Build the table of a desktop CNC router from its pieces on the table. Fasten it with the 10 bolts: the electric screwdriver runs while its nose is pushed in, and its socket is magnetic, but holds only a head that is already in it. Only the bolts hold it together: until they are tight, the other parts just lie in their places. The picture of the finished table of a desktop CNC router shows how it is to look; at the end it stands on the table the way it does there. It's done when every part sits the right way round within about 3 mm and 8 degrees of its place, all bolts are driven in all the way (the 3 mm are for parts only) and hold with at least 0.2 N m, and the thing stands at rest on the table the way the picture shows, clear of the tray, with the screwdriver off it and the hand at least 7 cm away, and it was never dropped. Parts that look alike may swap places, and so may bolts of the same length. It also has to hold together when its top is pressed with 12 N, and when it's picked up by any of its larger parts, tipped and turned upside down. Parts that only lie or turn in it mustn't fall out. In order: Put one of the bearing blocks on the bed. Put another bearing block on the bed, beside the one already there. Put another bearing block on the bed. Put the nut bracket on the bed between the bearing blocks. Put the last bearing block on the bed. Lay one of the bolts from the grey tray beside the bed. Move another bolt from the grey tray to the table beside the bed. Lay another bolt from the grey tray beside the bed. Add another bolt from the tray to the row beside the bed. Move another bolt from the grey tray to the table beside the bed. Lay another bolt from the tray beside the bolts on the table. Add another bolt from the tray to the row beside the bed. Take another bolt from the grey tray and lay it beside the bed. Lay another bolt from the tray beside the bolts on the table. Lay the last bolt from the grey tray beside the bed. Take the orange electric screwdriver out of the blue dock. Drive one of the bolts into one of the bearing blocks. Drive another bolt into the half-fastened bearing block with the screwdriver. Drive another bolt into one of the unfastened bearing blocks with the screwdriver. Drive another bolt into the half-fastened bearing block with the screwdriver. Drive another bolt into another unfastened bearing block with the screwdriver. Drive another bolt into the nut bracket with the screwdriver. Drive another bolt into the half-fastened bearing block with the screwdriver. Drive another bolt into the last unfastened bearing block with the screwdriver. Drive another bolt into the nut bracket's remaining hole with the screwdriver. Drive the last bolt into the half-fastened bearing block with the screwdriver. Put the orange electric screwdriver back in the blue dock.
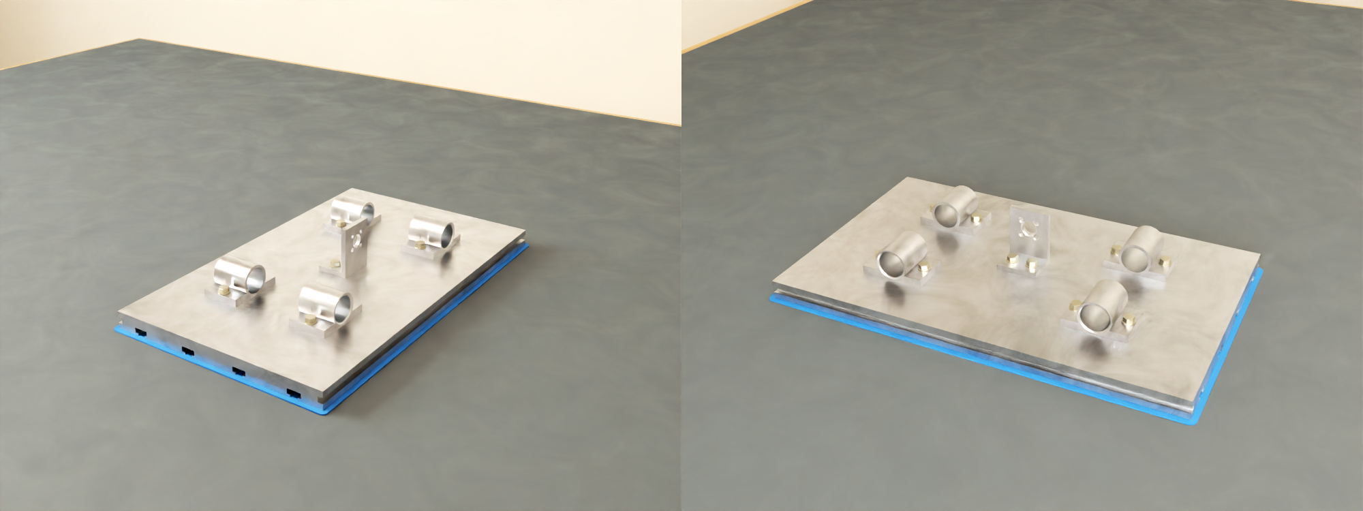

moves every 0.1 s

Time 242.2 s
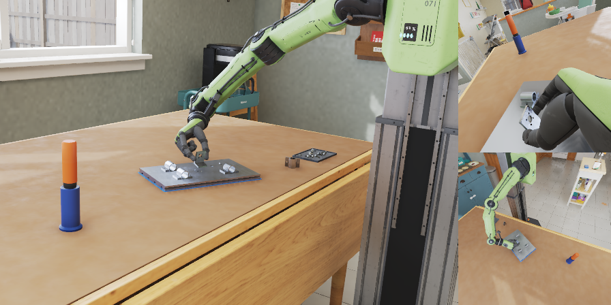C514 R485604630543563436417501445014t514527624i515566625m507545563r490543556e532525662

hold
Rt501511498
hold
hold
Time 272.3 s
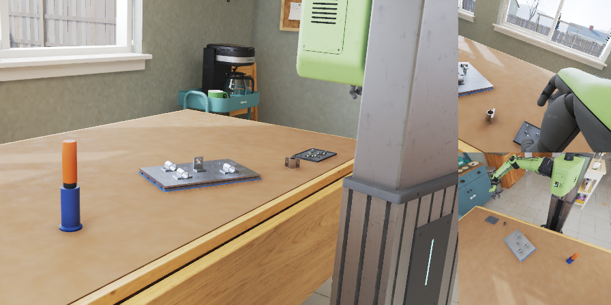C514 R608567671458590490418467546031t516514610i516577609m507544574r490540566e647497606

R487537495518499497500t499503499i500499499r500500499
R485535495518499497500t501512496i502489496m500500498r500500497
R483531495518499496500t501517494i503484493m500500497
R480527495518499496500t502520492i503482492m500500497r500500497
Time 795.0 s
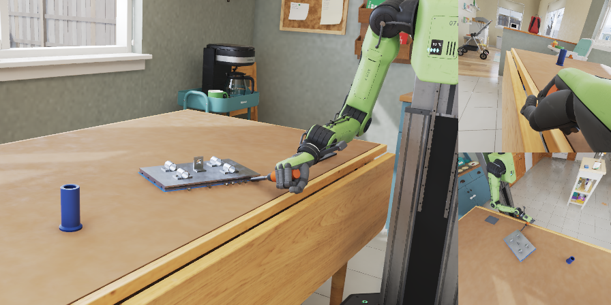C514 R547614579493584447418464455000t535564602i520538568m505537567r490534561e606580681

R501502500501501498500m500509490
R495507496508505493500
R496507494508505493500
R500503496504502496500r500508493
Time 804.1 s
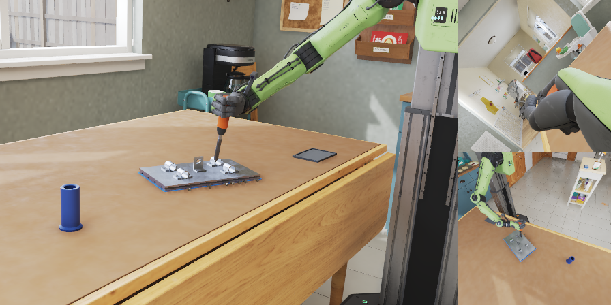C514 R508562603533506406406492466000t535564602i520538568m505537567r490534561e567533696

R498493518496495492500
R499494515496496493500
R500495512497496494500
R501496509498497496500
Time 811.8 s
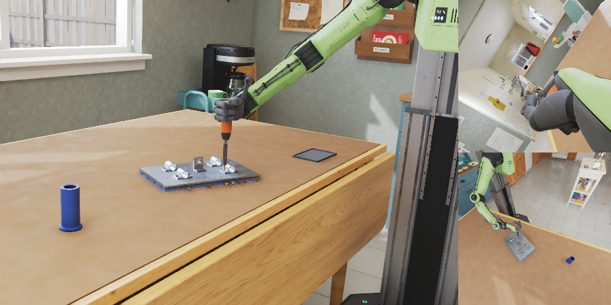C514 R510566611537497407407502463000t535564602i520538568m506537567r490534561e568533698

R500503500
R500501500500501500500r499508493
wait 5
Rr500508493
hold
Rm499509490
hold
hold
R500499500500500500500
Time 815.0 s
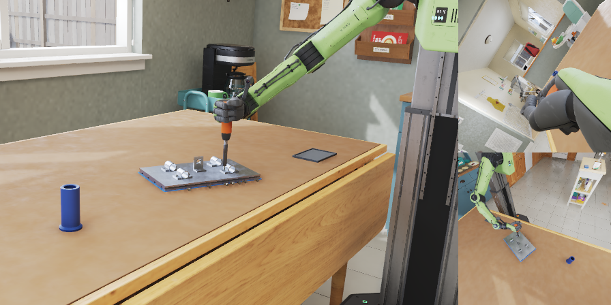C514 R510566611537497407407502463000t535564602i520538568m505538567r491534561e568533698

hold
hold
Rr499508493
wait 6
Rm500509489
R499500500
R498500499
R498500499500501500500
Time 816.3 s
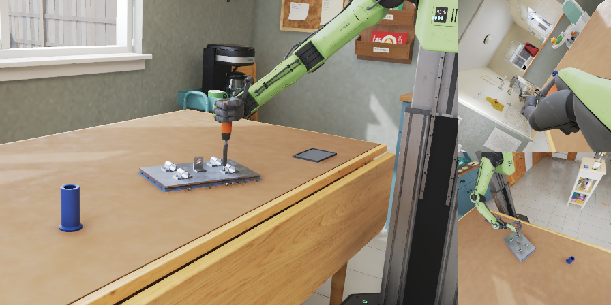C514 R510566611536497407407502464000t535564602i520538568m505537567r491534561e568533698

hold
R499500500
hold
R499500500i502508489
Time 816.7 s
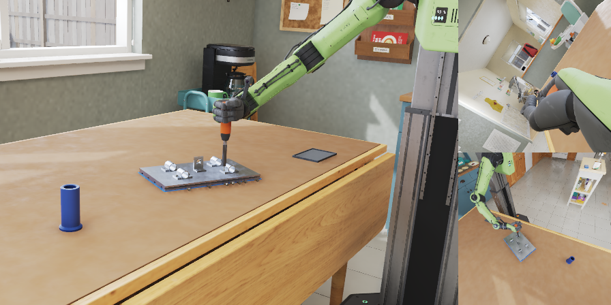C514 R509566611536497407407502464000t535564602i520538568m505537567r490534561e568533697

R500499500m500509490
R501499500
hold
R501500500
hold
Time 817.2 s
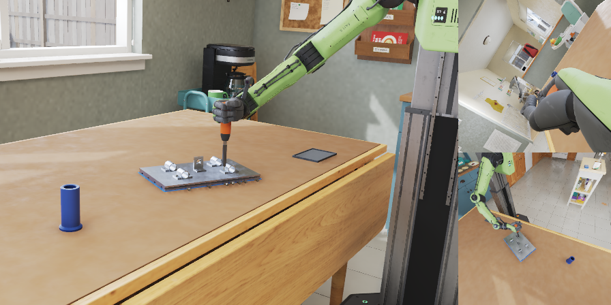C514 R509566611536497407407502464000t535564602i520538568m505537567r491534561e568534697

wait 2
Ri501509489
hold
R501501500
R501502500500501500500
R501503500
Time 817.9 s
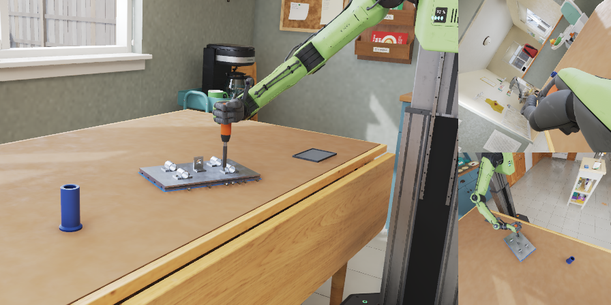C514 R509567611535496406406502465000t535564602i520538568m505537567r490534561e569534697

R501503500
R500504499501502500500
R500504499
R500503499500502500500
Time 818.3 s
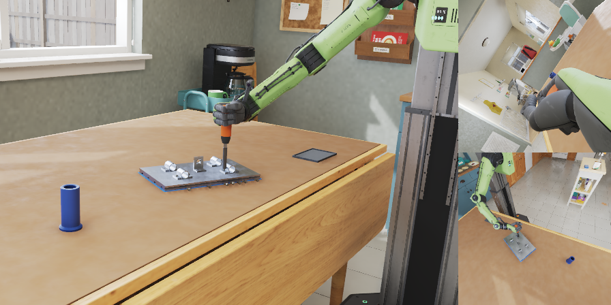C514 R509568610534497406406502466000t535564602i520538568m505537567r490534561e569535696

R501504499
R500504499
R500504500500501499500
R500504500i501509489
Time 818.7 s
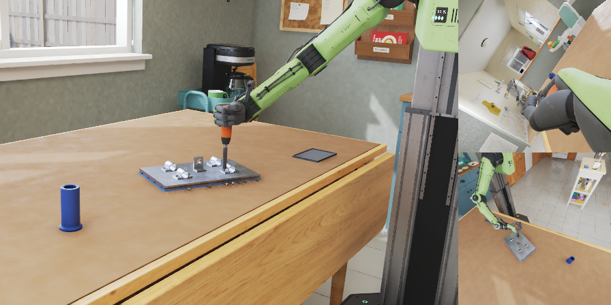C514 R509569610533498406406501467000t535564602i520538568m505537567r491534561e570535696

hold
R500503501499501499500
R500504501
hold
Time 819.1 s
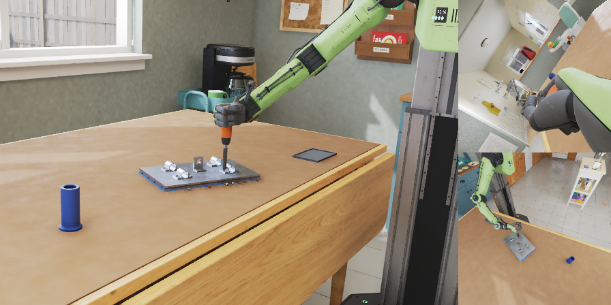C514 R510569610533498405405501467000t535564602i520538568m505537567r491534561e570536696

hold
hold
hold
R499504500
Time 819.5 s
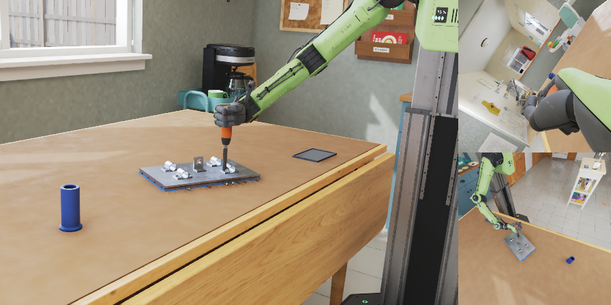C514 R510569610532498405405501467000t535564602i520538568m505537567r491534561e570536696

hold
R500504501499501499500
hold
hold
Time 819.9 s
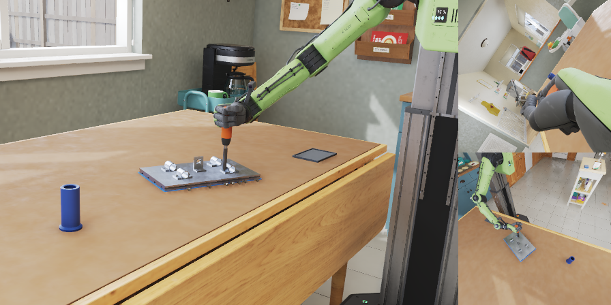C514 R510570610532499405405501468000t535564602i520538568m505537567r491534561e570536696

Rr499508494
hold
R500504501m500509491
hold
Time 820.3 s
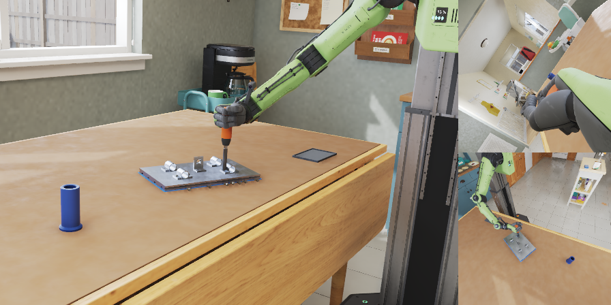C514 R510570610532499405405501468000t535564602i520538568m505537567r490534561e570536696

Rr500508494
R499504500
hold
R499504501499501498500
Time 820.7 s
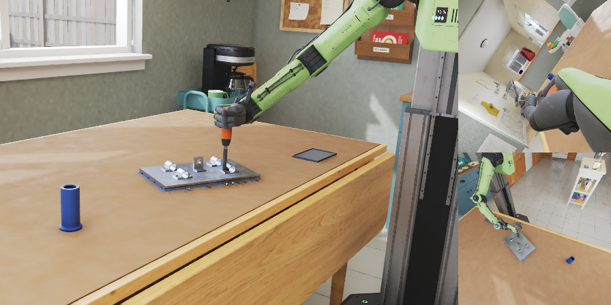C514 R510570610532499405405501468000t535564602i520538568m505538567r491534561e570536696

Rm500509490
hold
R500504500498501499500
Rr499508493
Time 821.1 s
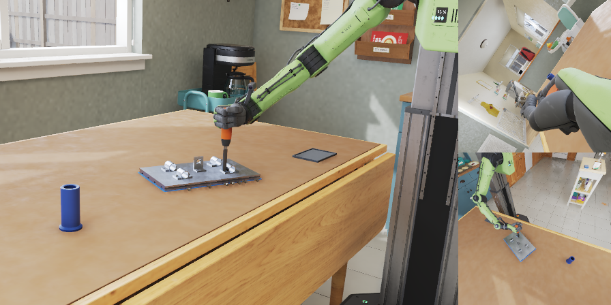C514 R509570610531498405405501469000t535564602i520538568m506538567r491534561e570536696

R499503501
R499504501
hold
R500504501499501499500
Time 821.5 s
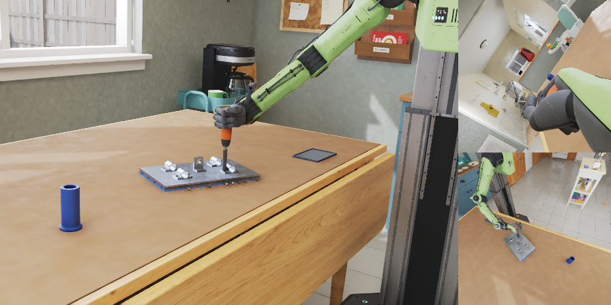C514 R509571610531498405405501469000t535564602i520538568m506537567r491534561e570537695

hold
hold
hold
hold
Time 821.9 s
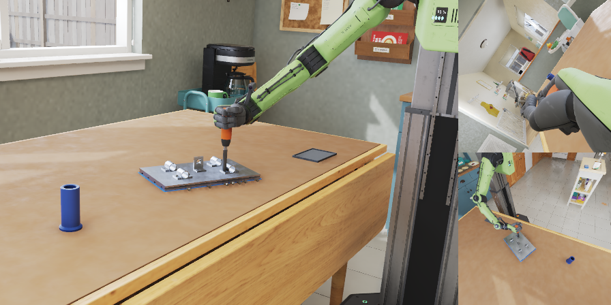C514 R509570610531498405405501469000t535564602i520538568m506537567r491534561e570536696

Ri501509490
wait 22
Ri501508489
hold
hold
hold
hold
hold
hold
hold
hold
hold
hold
hold
hold
hold
Rm499509490
hold
hold
Rm500509490
hold
hold
hold
hold
hold
hold
hold
hold
hold
hold
hold
hold
Rm501509490
hold
hold
Rm500509490
hold
hold
hold
hold
hold
hold
hold
hold
Rm499509490
hold
hold
hold
hold
Rm500509490
hold
hold
hold
hold
hold
hold
hold
hold
hold
hold
hold
Rm501509490
hold
hold
hold
Rm500509490
hold
hold
hold
hold
hold
Rm499509490
hold
hold
hold
hold
hold
hold
Rm500509490
hold
hold
hold
hold
hold
hold
hold
hold
hold
hold
Rm501509490
hold
hold
hold
Rr499508494
Rm500509490
hold
hold
hold
Rm499509490
hold
hold
hold
hold
hold
hold
Rr500508493
hold
Rm500509490
hold
hold
hold
hold
hold
hold
hold
Rm501509490
Rr499508493
hold
hold
hold
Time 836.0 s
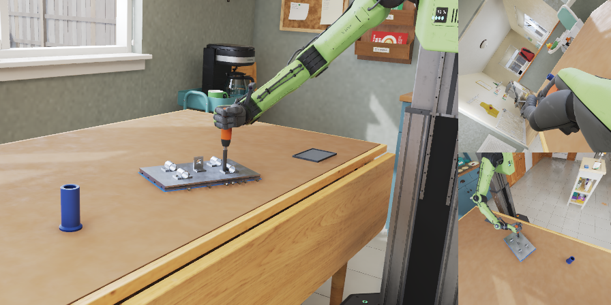C514 R509571610531499405405501469000t535564602i520538568m506537567r491534561e570537696

R499501501
R499499502499499498500m500509490
R500497503
R500496503499498499500
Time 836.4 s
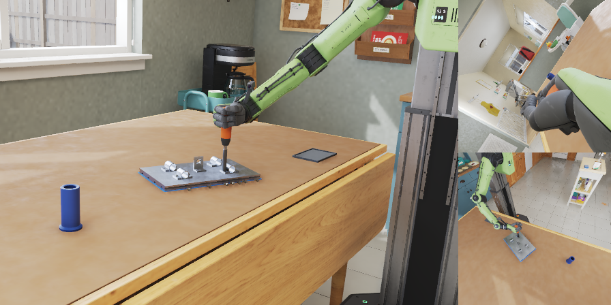C514 R509570611532498405405502468000t535564602i520538568m506537567r490534561e570536696

R501493501499497500500m499509490
R501489500500497500500
R500487500501497500500
R499488499501498500500
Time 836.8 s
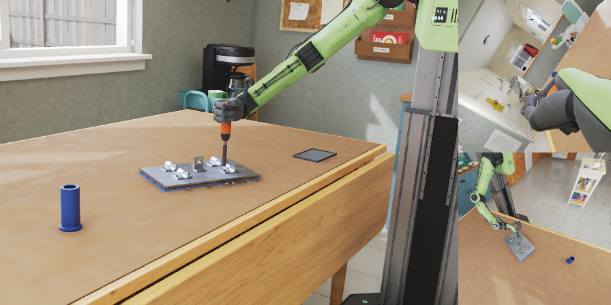C514 R509566611536497407407502464000t535564602i520538568m505537567r490534561e568533697

R498487498501497500500
R498486498501497500500
R498485499500497500500
R499487496500498502500
